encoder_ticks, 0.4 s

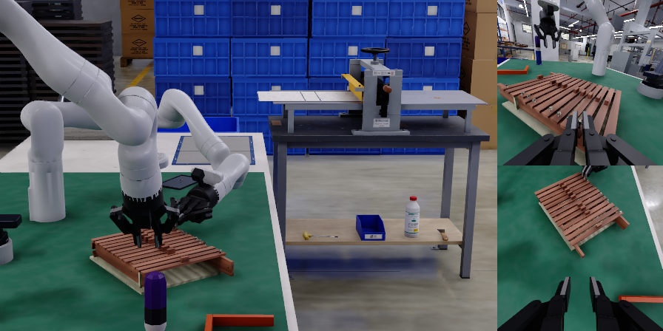R joints -61 38 -59 112 3 50 95, 415 -317 171, 0 50 -87, 100 0 0, 28. L joints -35 93 -62 82 -1 68 109, 443 100 71, -47 -87 -18, -88 45 12, 6. Camera 585 -1731 669, 2 97 -24, 100 -2 0
1349,2481,1374,3326,2083,2618,3132,28,1653,3108,1344,2984,2039,2819,3292,6

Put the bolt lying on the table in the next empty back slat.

1349,2481,1374,3326,2083,2618,3132,28,1649,3107,1344,2990,2039,2817,3293,0
